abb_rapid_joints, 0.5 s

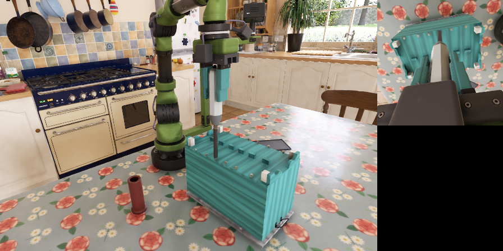R joints 29 1 19 84 -39 116 36, 336 -62 360, 1 0 -100, -100 -9 -1, 32. Camera 718 -415 500, -75 53 -39, 59 80 -5
MoveAbsJ [28.7,1.2,18.8,84.3,-39.0,115.7,36.2], vmax, fine, tool0;
g_MoveTo 31.9;

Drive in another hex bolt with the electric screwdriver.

MoveAbsJ [28.8,0.9,18.6,86.2,-37.5,113.4,37.1], vmax, fine, tool0;
g_MoveTo 0.5;
